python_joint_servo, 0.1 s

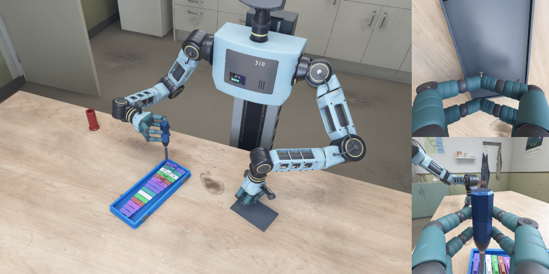R joints -11 28 20 107 117 -89 14, 387 -215 202, 17 98 -4, 99 -17 -1, 20, tips 19 -17 128, 19 19 131, -19 20 130, -19 -17 129. L joints 37 41 -60 111 -125 91 31, 389 138 13, -4 -7 -100, 89 -46 0, 0, tips 19 5 107, 19 -4 108, -19 -6 108, -19 5 108. Torso joints 673. Base. Camera 1144 276 987, -68 -29 -67, -42 91 3
right.servo_j([-0.183, 0.480, 0.343, 1.875, 2.050, -1.560, 0.249])
right.gripper.move(0.020)
right.move_thumb(0.019, -0.017, 0.128)
right.move_index(0.019, 0.019, 0.131)
right.move_middle(-0.019, 0.020, 0.130)
right.move_ring(-0.019, -0.017, 0.129)
left.servo_j([0.643, 0.724, -1.054, 1.937, -2.177, 1.596, 0.536])
left.gripper.move(0.000)
left.move_thumb(0.019, 0.005, 0.107)
left.move_index(0.019, -0.004, 0.108)
left.move_middle(-0.019, -0.006, 0.108)
left.move_ring(-0.019, 0.005, 0.108)
torso.move(0.673)
base.move(0.000, 0.000, 0.000)

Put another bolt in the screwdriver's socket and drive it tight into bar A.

right.servo_j([-0.176, 0.471, 0.324, 1.879, 2.035, -1.529, 0.279])
right.gripper.move(0.006)
right.move_thumb(0.019, 0.005, 0.118)
right.move_index(0.019, -0.018, 0.108)
right.move_middle(-0.019, -0.017, 0.108)
right.move_ring(-0.019, 0.017, 0.109)
left.servo_j([0.658, 0.722, -1.055, 1.956, -2.176, 1.621, 0.537])
left.move_thumb(0.019, 0.002, 0.105)
left.move_index(0.019, 0.002, 0.102)
left.move_middle(-0.019, 0.002, 0.102)
left.move_ring(-0.019, -0.003, 0.102)
